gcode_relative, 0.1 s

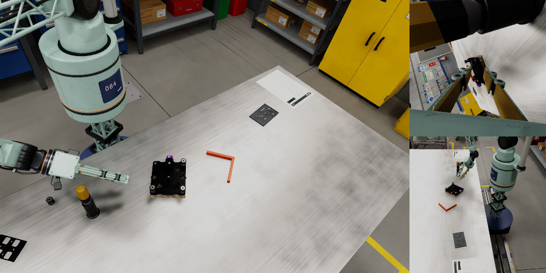R 403 -280 88, 76 49 -43, -57 19 -80, 40. Base. Camera 876 -629 1011, -26 59 -76, 86 50 9

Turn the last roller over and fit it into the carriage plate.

G91 G1 X-2.7 Y-1.4 Z-0.6 A-2.9 B-1.6 C2.5 S40.2
